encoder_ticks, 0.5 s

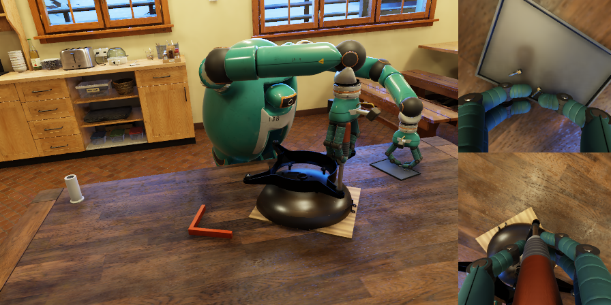R joints 111 62 -82 75 103 -91 127, 583 -248 254, 2 0 -100, 0 -100 0, 18, tips 0 -18 145, 12 16 146, -12 18 146. L joints 73 60 -67 89 -102 77 -126, 515 264 3, -1 0 -100, -99 -16 1, 8, tips 0 13 129, 12 -12 131, -12 -12 130. Torso joints 445. Base. Camera 1001 -917 614, -73 55 -41, 63 77 -8
3310,2752,1112,2904,3218,1015,3493,18,0,-18,145,12,16,146,-12,18,146,2877,2729,1288,3059,882,2923,617,8,0,13,129,12,-12,131,-12,-12,130,445,0,0,2048

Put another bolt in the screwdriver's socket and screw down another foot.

3305,2752,1110,2904,3217,1020,3492,3,0,3,136,12,1,140,-12,-2,139,2876,2726,1287,3054,881,2922,614,0,0,7,127,12,-8,129,-12,-7,129,445,0,0,2048
